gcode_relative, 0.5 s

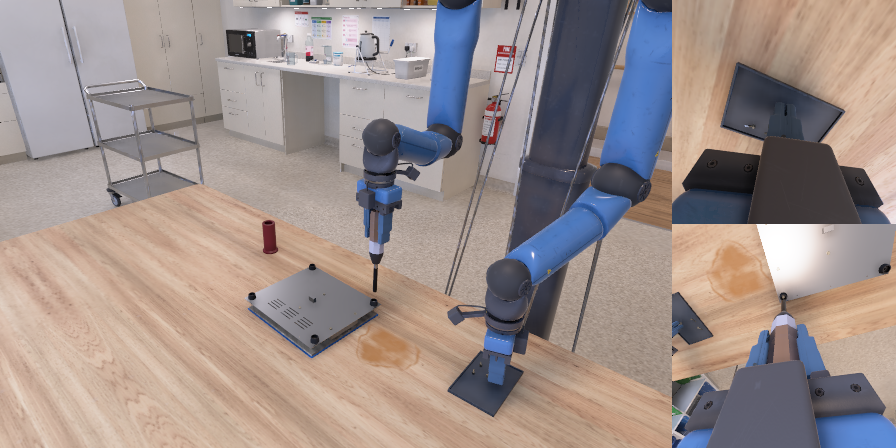R 392 -134 224, 0 0 -100, 0 -100 0, 33. L 360 189 27, -3 5 -100, 91 41 0, 2. Base. Camera 1034 516 694, -56 -70 -44, -78 63 0

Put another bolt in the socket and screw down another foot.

T1 G91 G1 X0.0 Y0.0 Z0.0 A0.0 B0.0 C0.0 S22.9
T2 G91 G1 X0.1 Y-0.6 Z32.6 A0.0 B0.0 C0.0 S0.3
